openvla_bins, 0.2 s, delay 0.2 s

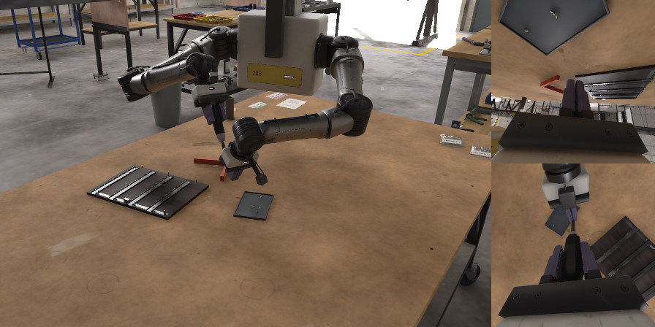R -89 -136 1362, 27 95 -13, -87 19 -45, 27. L -37 29 1330, -25 61 76, -87 20 -45, 2. Base. Camera 705, 2 -90 -43

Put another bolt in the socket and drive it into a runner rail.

128 128 128 128 128 128 0 129 128 128 128 128 128 0 128 128 128
